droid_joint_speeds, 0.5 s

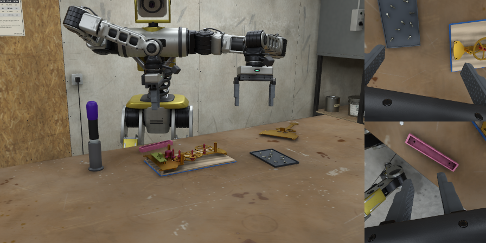R joints 109 6 -110 100 -73 68 2, 364 41 157, 0 2 -100, 100 -8 0, 34. L joints 77 74 -70 103 -96 89 37, 449 384 187, 18 -1 -98, 15 -99 4, 107. Torso joints 374. Base. Camera 1706 198 450, -97 -4 -25, -4 100 -1

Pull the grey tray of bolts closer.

[0.00, 0.00, 0.00, 0.00, 0.00, 0.00, 0.00, 0.69, -0.15, -0.30, -0.10, -0.81, -0.05, -0.02, -0.03, 0.02, 0.000, 0.000, 0.000, 0.000]
